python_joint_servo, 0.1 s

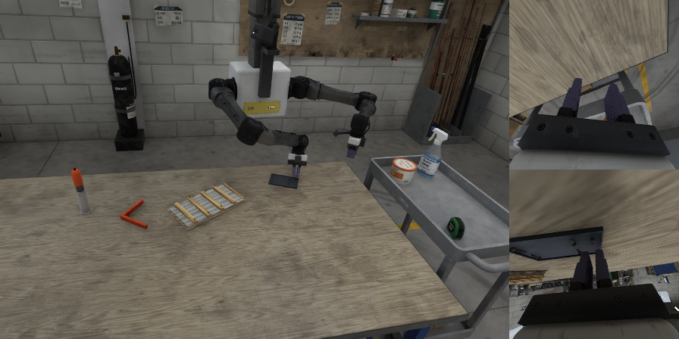R joints 81 -7 -113 99 51 -95 136, 419 101 43, 54 -21 -81, 37 93 1, 9. L joints 74 68 -75 112 84 -92 90, 465 371 169, 0 0 -100, -73 68 0, 39. Torso joints 274. Base. Camera 1700 -562 969, -80 27 -54, 28 96 6
right.servo_j([1.413, -0.126, -1.973, 1.729, 0.896, -1.662, 2.370])
right.gripper.move(0.009)
left.servo_j([1.289, 1.184, -1.309, 1.952, 1.470, -1.611, 1.571])
left.gripper.move(0.039)
torso.move(0.274)
base.move(0.000, 0.000, 0.000)

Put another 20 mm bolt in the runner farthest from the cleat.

right.servo_j([1.394, -0.133, -1.984, 1.706, 0.880, -1.650, 2.367])
left.servo_j([1.290, 1.183, -1.309, 1.951, 1.471, -1.611, 1.570])
